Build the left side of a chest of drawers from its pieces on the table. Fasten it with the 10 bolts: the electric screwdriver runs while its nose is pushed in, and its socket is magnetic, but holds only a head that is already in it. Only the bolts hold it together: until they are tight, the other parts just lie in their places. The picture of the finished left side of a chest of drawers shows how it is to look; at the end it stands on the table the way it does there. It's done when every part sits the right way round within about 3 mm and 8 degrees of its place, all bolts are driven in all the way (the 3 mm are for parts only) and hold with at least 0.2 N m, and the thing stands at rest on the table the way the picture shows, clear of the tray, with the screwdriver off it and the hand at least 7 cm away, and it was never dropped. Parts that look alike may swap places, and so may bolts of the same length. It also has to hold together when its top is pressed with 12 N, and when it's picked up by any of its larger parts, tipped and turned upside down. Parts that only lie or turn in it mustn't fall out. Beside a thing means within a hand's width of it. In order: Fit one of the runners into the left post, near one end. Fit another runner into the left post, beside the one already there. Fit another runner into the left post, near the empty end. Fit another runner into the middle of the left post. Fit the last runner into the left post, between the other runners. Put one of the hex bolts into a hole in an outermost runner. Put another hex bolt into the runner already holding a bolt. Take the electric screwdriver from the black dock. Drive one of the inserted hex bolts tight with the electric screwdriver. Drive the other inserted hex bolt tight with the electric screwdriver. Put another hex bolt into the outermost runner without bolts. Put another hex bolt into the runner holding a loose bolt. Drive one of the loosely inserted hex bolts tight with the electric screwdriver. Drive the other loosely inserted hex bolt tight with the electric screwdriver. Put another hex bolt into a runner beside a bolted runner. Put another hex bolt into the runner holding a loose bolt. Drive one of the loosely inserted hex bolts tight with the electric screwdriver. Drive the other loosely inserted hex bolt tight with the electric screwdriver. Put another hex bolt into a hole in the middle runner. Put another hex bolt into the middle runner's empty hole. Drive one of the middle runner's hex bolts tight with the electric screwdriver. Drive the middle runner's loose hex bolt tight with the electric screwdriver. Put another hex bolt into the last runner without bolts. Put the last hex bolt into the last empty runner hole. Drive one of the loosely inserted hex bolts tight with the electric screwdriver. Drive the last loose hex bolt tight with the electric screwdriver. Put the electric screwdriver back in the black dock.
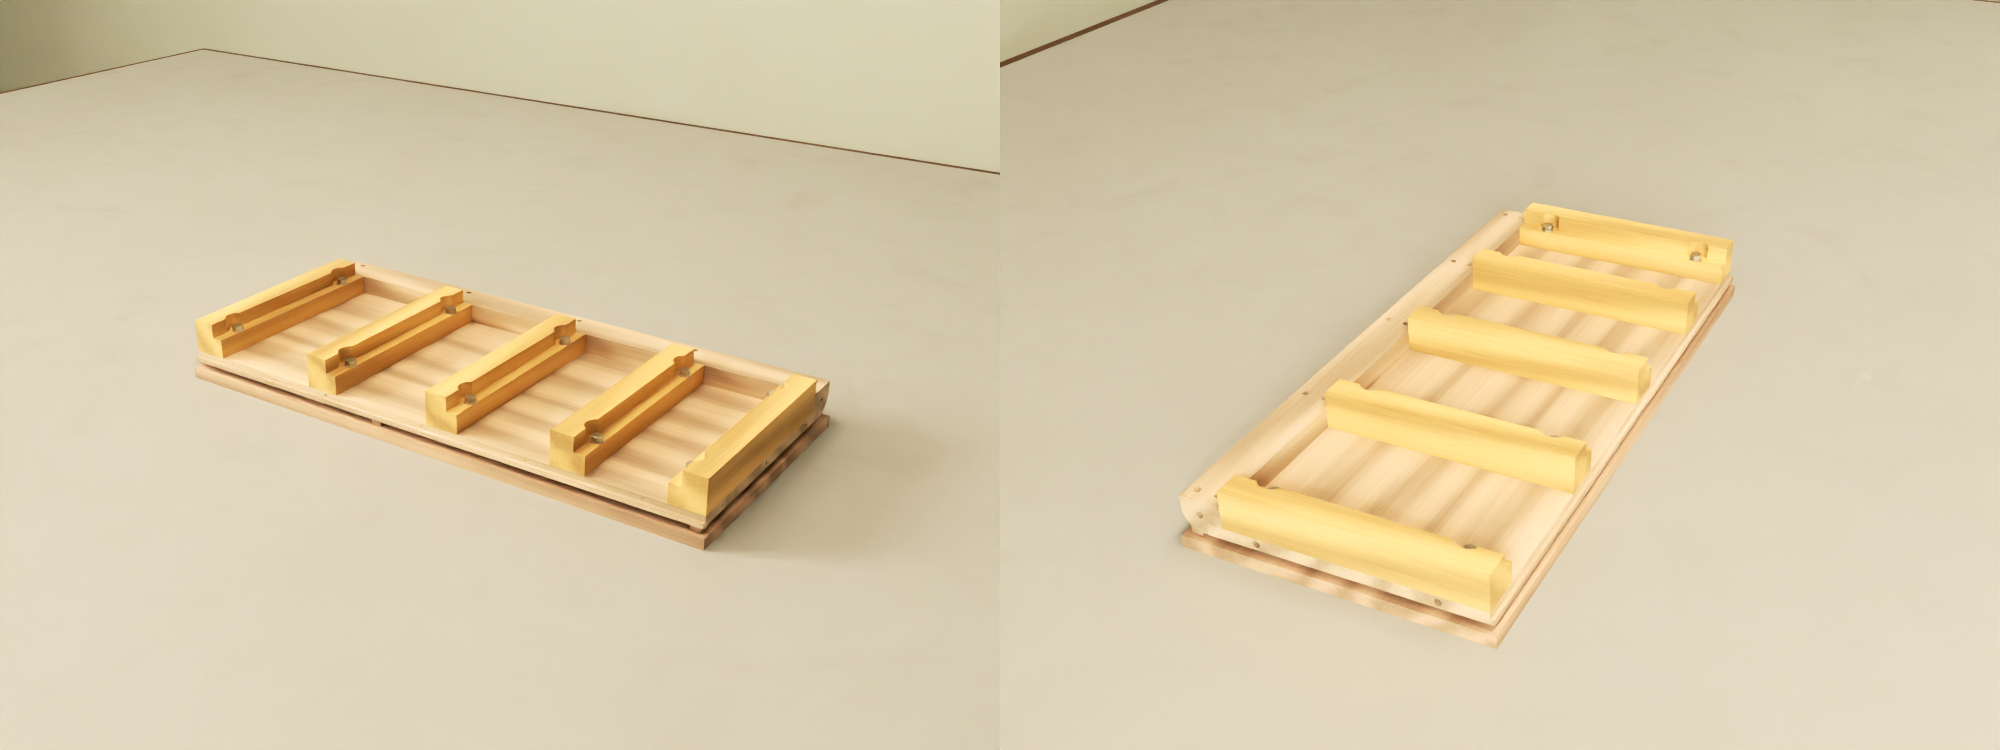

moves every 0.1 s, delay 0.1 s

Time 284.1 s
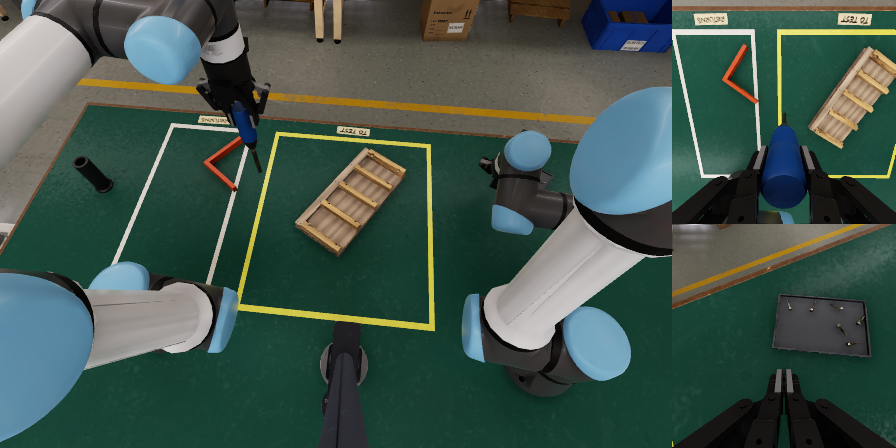C562 R602699390521590538586501449002 L452637381500600500600500491035

R451499480485501510500
R451498480485501510500
R450498480485501511500
R451498481486501511500
R450498481486501511500
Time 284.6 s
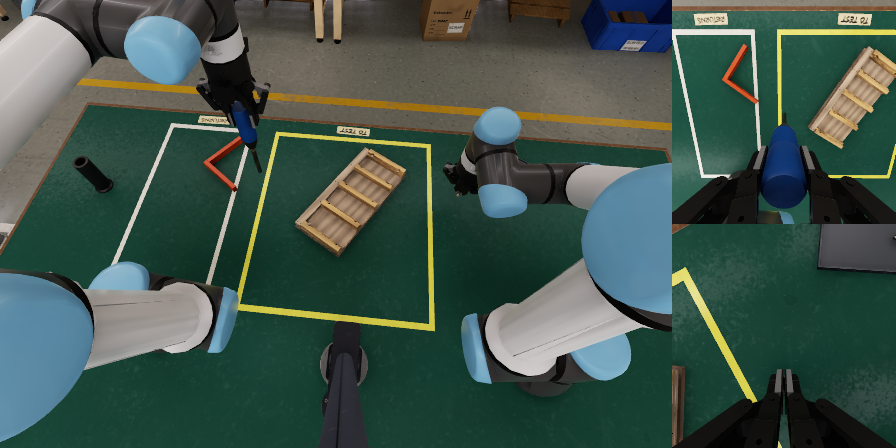C562 R575698379505599512585502447002 L452637381500600500600500491035

R449498481486501510500
R449499481485501510500
R450499481485501511500
R451499480486502511500
R451498480486502511500
